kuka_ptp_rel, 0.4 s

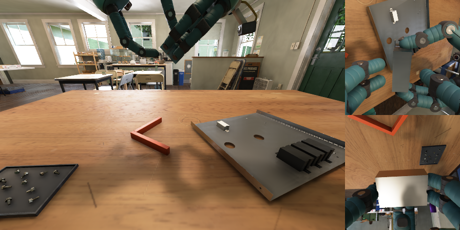R joints 90 62 -49 111 -73 62 66, 470 -6 234, 0 71 -70, -100 0 -1, 52, tips 0 -35 145, 12 35 147, -12 35 147. L joints 95 66 -53 110 -67 61 -27, 471 21 249, -1 -71 -70, 0 -70 71, 42, tips 0 30 145, 12 -29 147, -12 -29 147. Torso joints 409. Base. Head 0 24. Camera 192 0 212, 91 0 -41, 0 -100 0

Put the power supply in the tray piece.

R: GRIP(37.4)
L: PTP_REL {A1 0.30, A2 4.31, A3 3.64, A4 -0.97, A5 5.35, A6 4.24, A7 -2.90}
L: GRIP(47.3)
L: SET_thumb({thumb_x 0.0, thumb_y 2.7, thumb_z 0.0})
L: SET_index({index_x 0.0, index_y -1.2, index_z 0.0})
L: SET_middle({middle_x 0.0, middle_y -1.3, middle_z 0.0})
